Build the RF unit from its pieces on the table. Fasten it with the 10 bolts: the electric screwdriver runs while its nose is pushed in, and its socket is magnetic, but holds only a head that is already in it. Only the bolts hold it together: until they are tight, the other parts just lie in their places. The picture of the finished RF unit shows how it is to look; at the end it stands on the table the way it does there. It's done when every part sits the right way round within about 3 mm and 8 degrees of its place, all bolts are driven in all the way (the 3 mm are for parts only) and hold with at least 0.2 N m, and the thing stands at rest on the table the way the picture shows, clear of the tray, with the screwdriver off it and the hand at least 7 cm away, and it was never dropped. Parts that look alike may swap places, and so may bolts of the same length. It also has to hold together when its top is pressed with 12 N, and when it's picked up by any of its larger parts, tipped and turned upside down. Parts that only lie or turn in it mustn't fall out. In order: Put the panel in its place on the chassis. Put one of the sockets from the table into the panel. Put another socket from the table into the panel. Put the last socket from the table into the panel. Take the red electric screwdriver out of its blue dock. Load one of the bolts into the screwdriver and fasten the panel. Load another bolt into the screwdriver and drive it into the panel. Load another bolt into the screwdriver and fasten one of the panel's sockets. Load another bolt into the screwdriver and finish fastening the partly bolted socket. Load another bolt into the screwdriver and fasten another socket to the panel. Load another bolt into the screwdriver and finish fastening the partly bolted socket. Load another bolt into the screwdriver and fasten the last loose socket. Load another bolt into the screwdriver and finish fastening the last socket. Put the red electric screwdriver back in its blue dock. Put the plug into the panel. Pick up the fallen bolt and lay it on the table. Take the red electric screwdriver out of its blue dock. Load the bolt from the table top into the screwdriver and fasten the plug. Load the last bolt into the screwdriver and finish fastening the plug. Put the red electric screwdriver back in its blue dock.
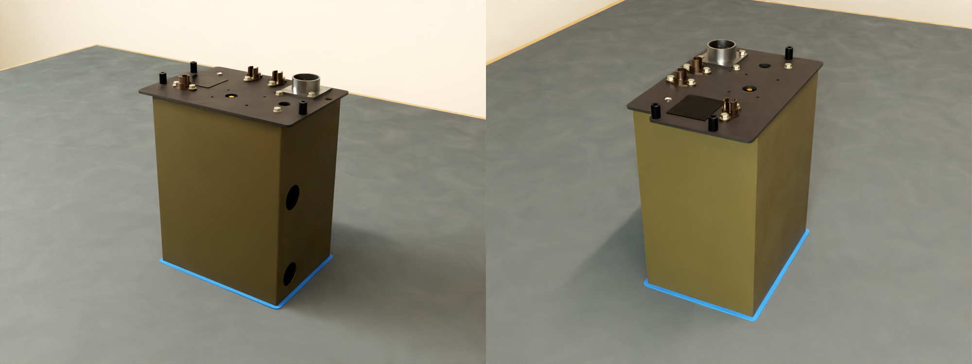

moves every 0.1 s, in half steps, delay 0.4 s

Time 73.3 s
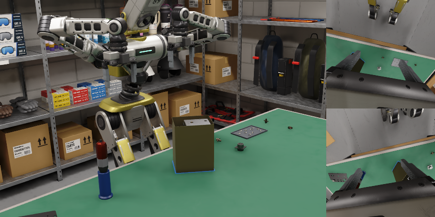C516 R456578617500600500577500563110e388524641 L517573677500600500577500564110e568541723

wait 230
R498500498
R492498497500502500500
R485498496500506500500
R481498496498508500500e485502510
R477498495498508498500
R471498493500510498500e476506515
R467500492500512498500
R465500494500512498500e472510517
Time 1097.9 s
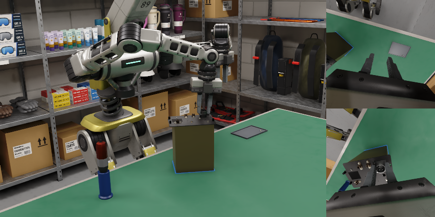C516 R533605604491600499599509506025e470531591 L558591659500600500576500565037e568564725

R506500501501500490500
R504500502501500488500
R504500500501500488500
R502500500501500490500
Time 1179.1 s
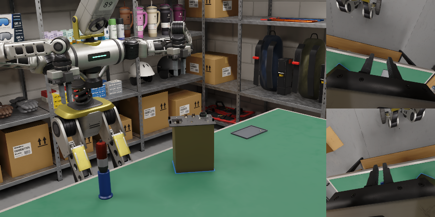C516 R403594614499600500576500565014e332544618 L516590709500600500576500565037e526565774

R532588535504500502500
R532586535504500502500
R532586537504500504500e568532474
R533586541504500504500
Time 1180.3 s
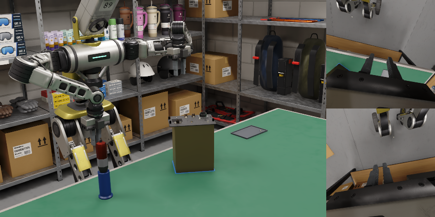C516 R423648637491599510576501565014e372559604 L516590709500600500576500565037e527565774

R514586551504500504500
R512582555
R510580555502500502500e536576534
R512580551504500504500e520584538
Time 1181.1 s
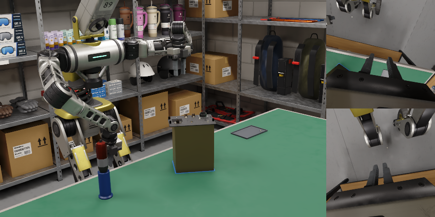C516 R430685659486598515576501565014e397586611 L516590709500600500576500565037e526565774

R501558512
R500556504
R500554500
R500552498
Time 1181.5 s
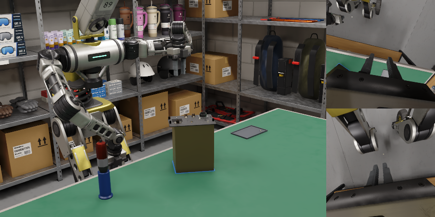C516 R432701668484597517576501565014e401601621 L516591709500600500576500565037e526565774

R502544500
R502534502
R500524502
R500516500
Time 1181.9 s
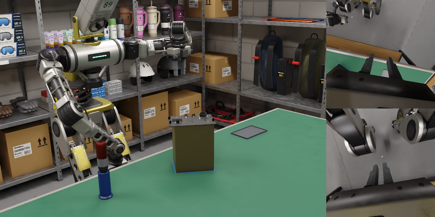C516 R432714670484597518576500565014e402609627 L516590709500600500576500565037e526565774

R500510500
hold
hold
hold
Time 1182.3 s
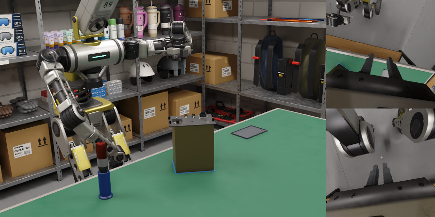C516 R433721670484597518576500565014e402614632 L516590709500600500576500565037e526565774

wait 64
R500502502
R500506502
R500512504
R500518504500500500503
R501522506
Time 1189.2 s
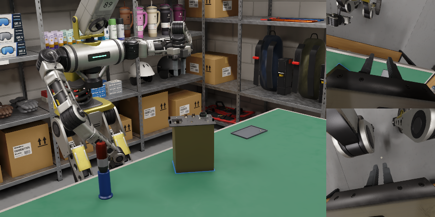C516 R432723670484597518576500565014e402615633 L516591709500600500576500565037e526565774

R499524506500500500495
R499520506
R500516504
R500510502
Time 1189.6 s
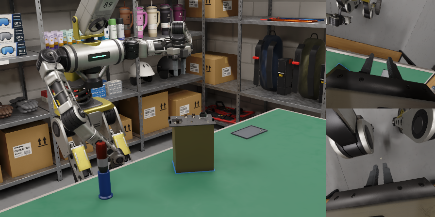C516 R432725671484597518576500565017e403616635 L516590709500600500576500565037e526565774

hold
hold
R500500500
hold
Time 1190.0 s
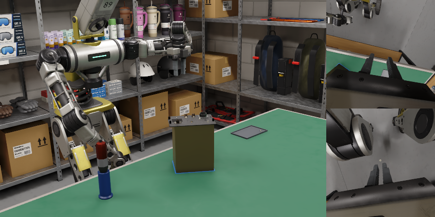C516 R432730672484597518576500565012e403619639 L516590709500600500576500565037e526565774

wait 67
R500502500
R498506502502500502500
R496510504
R494514505502502504500
R494516505
R496514502502500502500
R500510500
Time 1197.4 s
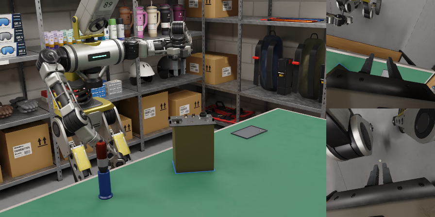C516 R432731672484597519576500565012e403620641 L516590709500600500576500565037e526565774

R502508500
R500508500
R498508500
R498506500
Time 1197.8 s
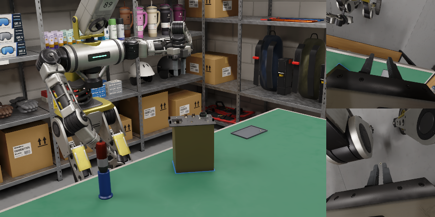C516 R431734673482596520576501565012e403622644 L516590709500600500576500565037e526565774

R500504500
R500502500
hold
hold
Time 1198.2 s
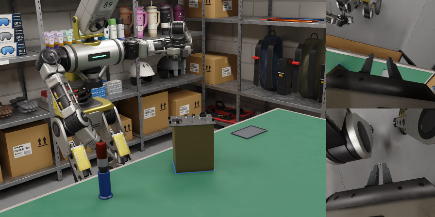C516 R431735673482596521576500565012e403623646 L516591709500600500576500565037e526565774

hold
hold
hold
hold
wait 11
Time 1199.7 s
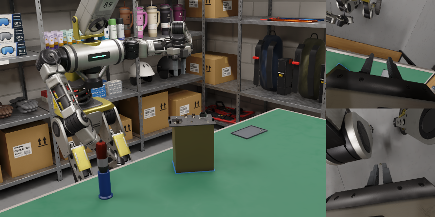C516 R431736673482596520576500565012e403624647 L516591709500600500576500565037e526565774

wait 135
R500502500
R500504500498500498500
hold
R500502500498500498500
hold
hold
hold
hold
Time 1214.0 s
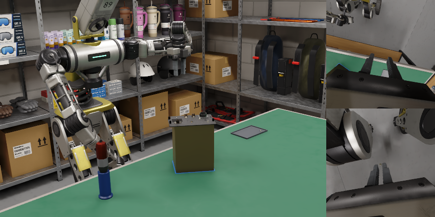C516 R431736673483597519576501565012e403624647 L516590709500600500576500565037e526565774

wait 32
R500500500500500500488
hold
hold
hold
hold
hold
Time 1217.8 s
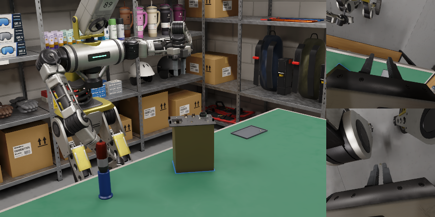C516 R431737673483597519576501565012e403624647 L516590709500600500576500565037e526565774

hold
hold
hold
hold
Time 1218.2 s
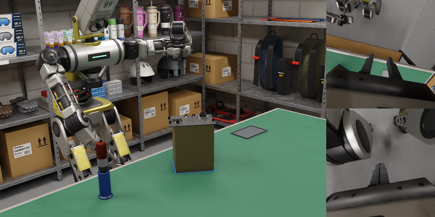C516 R431737673483597519576501565002e403624647 L516591709500600500576500565037e526565774

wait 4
R502496498
R502490498
R502486498
R504484496
R504484496
R502486498
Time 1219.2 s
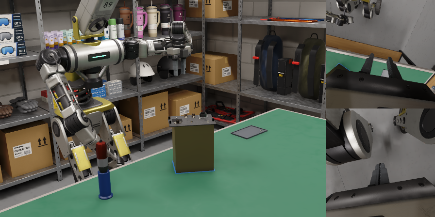C516 R431736673483597519576500565002e403624647 L516591709500600500576500565037e526565774

R502488498
R502492498
hold
hold
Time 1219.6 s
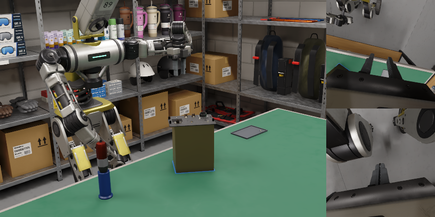C516 R432733672483597519576500565002e403622643 L516591709500600500576500565037e526565774

hold
hold
hold
hold
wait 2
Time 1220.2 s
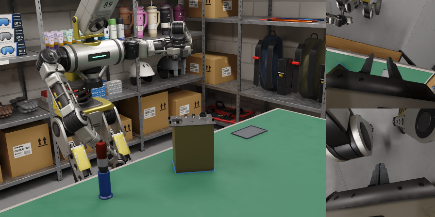C516 R432731672483597519576501565002e403621641 L516590709500600500576500565037e526565774

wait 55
R500496500
R502490500
R502480496
R502470496
R504458496
R506448495
R507440493
R509438493
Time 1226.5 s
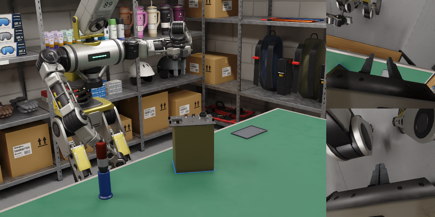C516 R432729672483597519576501565002e403619639 L516591709500600500576500565037e526565774

R507434491
R505432489500500500500
R500428480500500498500
R495424472
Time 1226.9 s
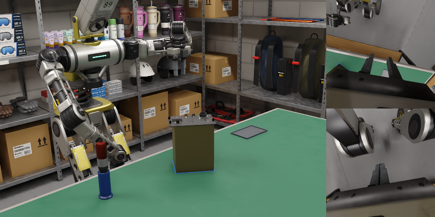C516 R434718670483597519576500565002e403612631 L516591709500600500576500565037e526565774

R490420463498500498500
R487416457
R485412453496500498500e469428455
R483412454496500496500
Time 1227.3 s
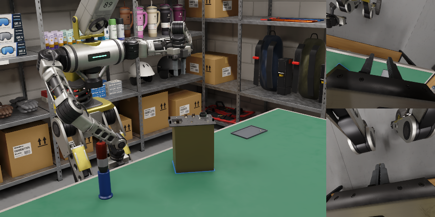C516 R434703667484597518576500565002e401603622 L516591709500600500576500565037e526565774

R480414450496500496500
R478418446496500498500
R477418442496500498500
R479416442496500496500
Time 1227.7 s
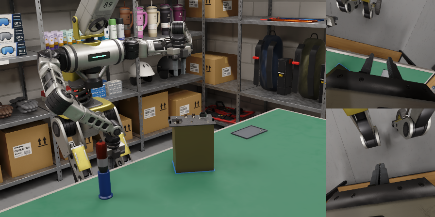C516 R432685659486598516576500565002e395589612 L516591709500600500576500565037e526565774

R480414444496500496500
R474414447496500498500e433438494
R472412451496500498500 Le500500500
R471410455496500496500
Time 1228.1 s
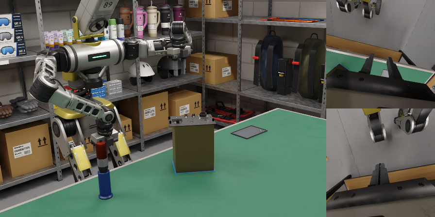C516 R427667647489599513576500565002e383574605 L516591709500600500576500565037e526565774

R471410459496498496500
R471406459496498496500e431456516
R469408459496500498500
R465408458496502498500
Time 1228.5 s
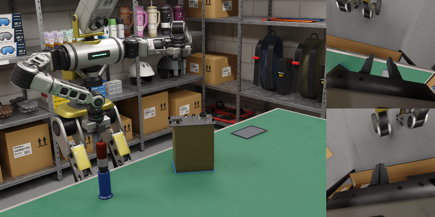C516 R422647636492599510576500565002e368561603 L516590709500600500576500565037e526564774

R461408458496500498500
R459406460496500496500
R464408464496500496500
R468412465496500498500
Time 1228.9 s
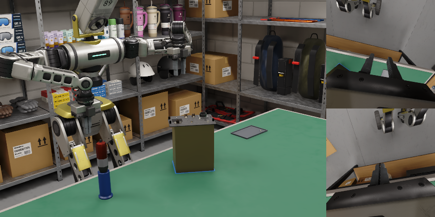C516 R417630628495600507576500565002e351553607 L516590709500600500576500565037e526564774

R472422469496500498500
R477438476496500498500
R482454484
R488466487
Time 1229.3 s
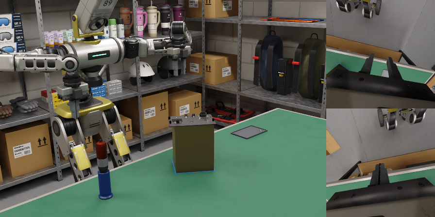C516 R407607619498600503576500565002e336551613 L516591709500600500576500565037e526564774

R493480491
R498492496500500498500
hold
hold
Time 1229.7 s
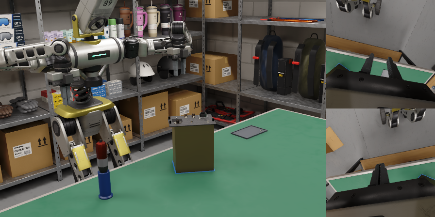C516 R403594614499600500576500565002e331550616 L516590709500600500576500565037e526564774

hold
hold
hold
hold
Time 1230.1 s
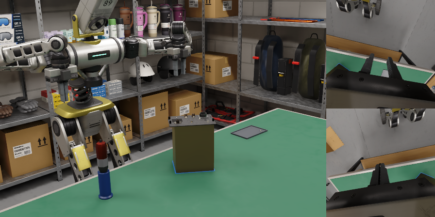C516 R401590612500600500576500565002e331550617 L516590709500600500576500565037e526564774

B503500500
B512500500
B525500500
B538500501
R504502498500500502500 B548500501
B556500501
B562500500
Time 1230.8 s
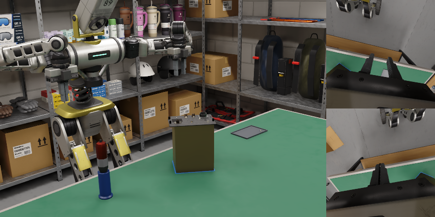C516 R402590611500600500576500565002e332550615 L517590708501600500576500565037e528564773

B564500501
B563500501
L500500502 B559500501
B553500500
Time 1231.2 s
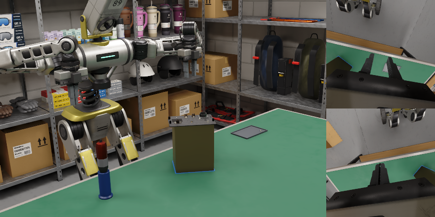C516 R416590596499600500576500565002e345550600 L530590693500600500576500565037e540564758

R498500500 B544500500
L498498500 B534500500
B521500501
B509500501
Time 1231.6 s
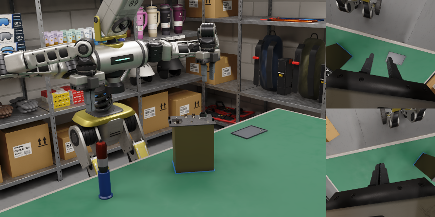C516 R434591575499600500576500565002e363550579 L548591672500600500576500565037e558564738

hold
R498498502 L498500502
hold
hold
